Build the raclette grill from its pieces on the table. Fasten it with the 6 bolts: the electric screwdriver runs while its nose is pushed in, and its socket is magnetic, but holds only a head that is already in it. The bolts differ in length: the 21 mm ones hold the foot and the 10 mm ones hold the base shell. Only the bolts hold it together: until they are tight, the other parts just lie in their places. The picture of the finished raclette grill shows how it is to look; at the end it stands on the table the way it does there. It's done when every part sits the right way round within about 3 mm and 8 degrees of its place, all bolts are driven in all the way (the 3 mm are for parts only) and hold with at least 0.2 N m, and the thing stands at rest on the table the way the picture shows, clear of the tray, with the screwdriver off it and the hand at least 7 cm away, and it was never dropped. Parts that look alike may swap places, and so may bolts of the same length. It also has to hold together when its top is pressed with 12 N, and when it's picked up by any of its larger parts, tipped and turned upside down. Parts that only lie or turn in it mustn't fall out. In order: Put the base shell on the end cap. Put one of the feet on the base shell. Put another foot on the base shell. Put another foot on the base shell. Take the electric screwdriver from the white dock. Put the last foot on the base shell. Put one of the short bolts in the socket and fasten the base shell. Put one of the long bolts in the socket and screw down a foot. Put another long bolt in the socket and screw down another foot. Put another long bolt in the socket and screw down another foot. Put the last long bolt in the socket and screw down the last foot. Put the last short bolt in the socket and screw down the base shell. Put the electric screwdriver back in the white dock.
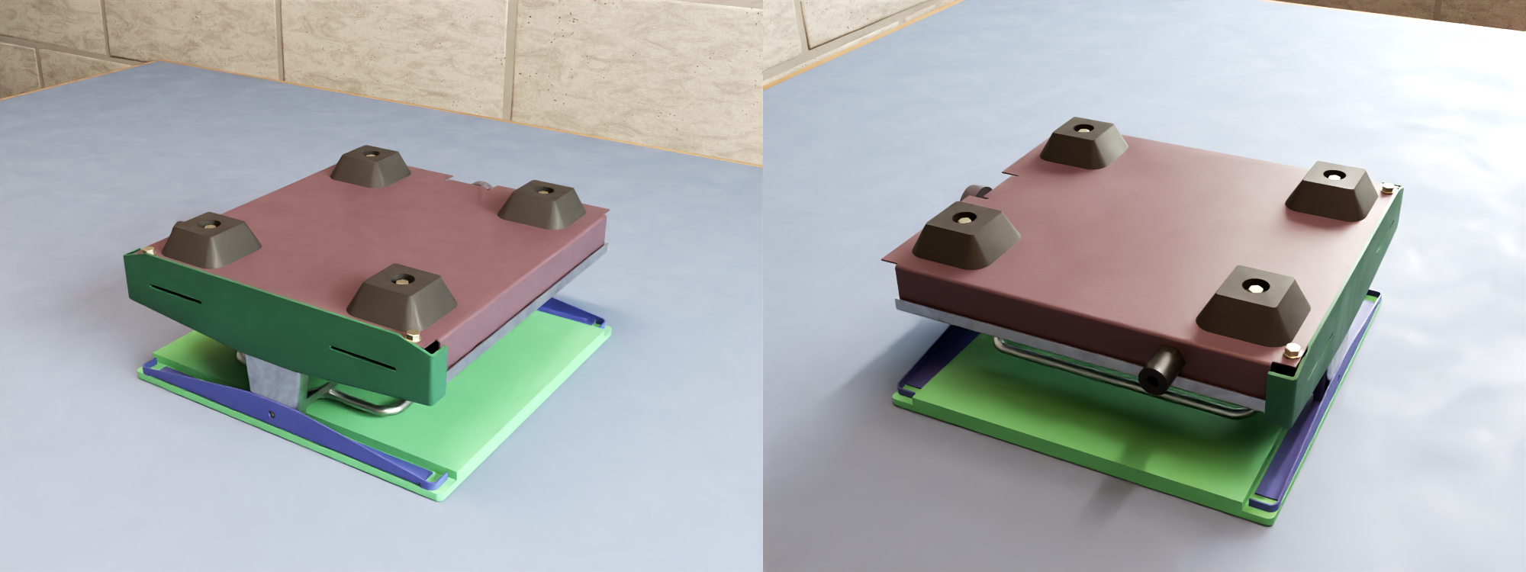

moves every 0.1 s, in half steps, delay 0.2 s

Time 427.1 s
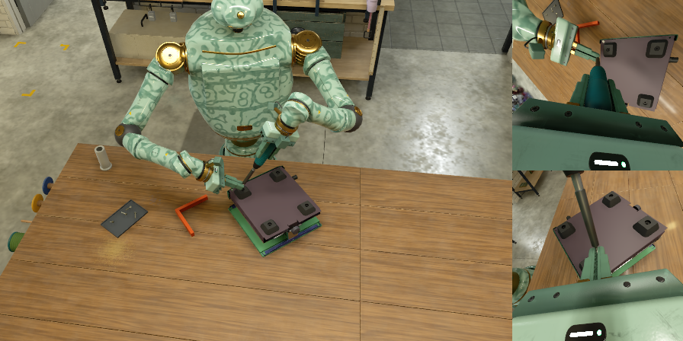C546 R476799520581558505507499400002e374775561 L493766520452587495584548524032e566760558

hold
hold
L500500500
hold
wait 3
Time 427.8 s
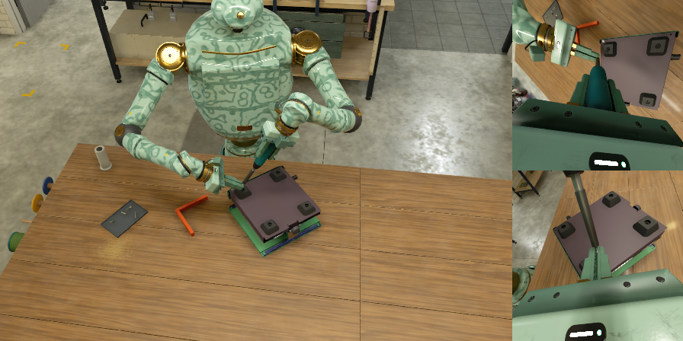C546 R476799520581558505507499400002e374775561 L493766520451587495584548523032e566760558

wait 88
R500496502500500498514
R500496502500500498512
hold
hold
L500496502500500500500
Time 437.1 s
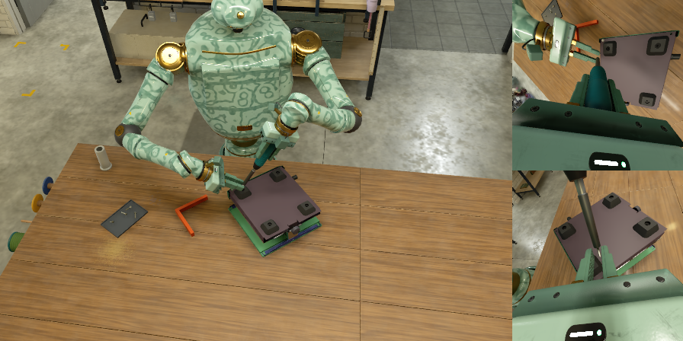C546 R477798520581558505507499400014e374775562 L493766519452588494585548523032e566760558

hold
hold
R482494501 L504496502
R456486499500500500495 L508494503
R430490499496498506500 L497492508501500490500
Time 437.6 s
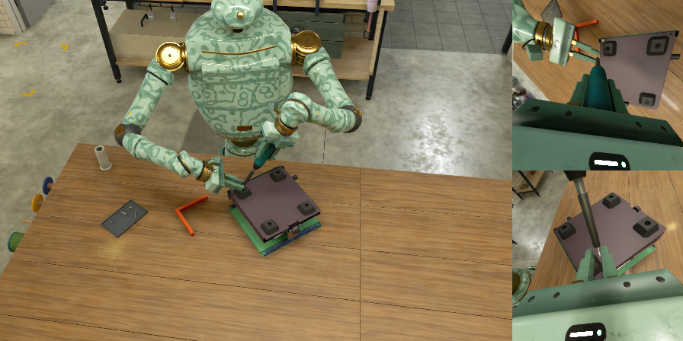C546 R476798520582558505507499400014e374775562 L493766520452588494585548523032e566760558

R414502502493496513500 L475492514502502474500
R402514507489492519500 L445496520503502458500
R396524510486488525500 L422498524502502448500
R391532512484486529500 L420506526502502450500
